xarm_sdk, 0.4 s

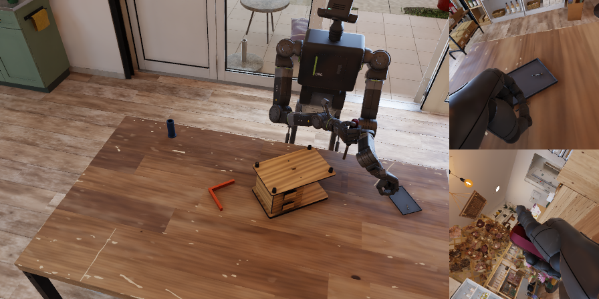R 518 179 1123, 6 96 28, 99 -9 10, 0, tips 67 96 77, 21 34 81, 5 28 67, -11 27 62, -27 37 71. L 553 346 799, 32 15 -94, 42 -91 0, 0, tips 18 -41 105, 19 -54 107, 6 -45 62, -10 -43 56, -22 -42 51. Base. Camera 1743 -56 2065, -70 -20 -69, -27 96 -1
right.set_servo_cartesian([518.1, 179.3, 1122.6, 18.9, -72.6, -113.3])
right.set_gripper_position(0)
right.move_thumb(66.8, 96.1, 77.0)
right.move_index(20.8, 33.6, 81.3)
right.move_middle(5.0, 27.9, 67.5)
right.move_ring(-11.4, 26.6, 62.3)
right.move_little(-27.0, 37.1, 71.5)
left.set_servo_cartesian([552.5, 345.5, 799.1, -180.0, -20.3, 24.6])
left.set_gripper_position(0)
left.move_thumb(18.2, -41.1, 105.0)
left.move_index(19.0, -54.0, 106.7)
left.move_middle(6.4, -44.8, 62.4)
left.move_ring(-10.2, -43.3, 56.0)
left.move_little(-21.9, -42.1, 50.7)
base.move(0.0, 0.0, 0.0)

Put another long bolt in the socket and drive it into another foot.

right.set_servo_cartesian([586.0, 233.5, 1123.7, 19.2, -73.0, -113.8])
right.move_thumb(64.4, 95.2, 80.3)
right.move_index(21.0, 33.0, 75.4)
right.move_middle(5.5, 29.6, 61.2)
right.move_ring(-11.4, 27.7, 57.4)
right.move_little(-27.2, 38.2, 69.1)
left.set_servo_cartesian([567.4, 367.8, 816.3, -179.6, -31.7, 11.1])
left.move_thumb(19.3, -47.4, 101.1)
left.move_index(20.0, -48.1, 103.6)
left.move_middle(6.3, -44.8, 62.3)
left.move_ring(-10.4, -42.7, 55.5)
left.move_little(-21.5, -42.1, 50.7)
base.move(0.1, 0.2, 0.0)
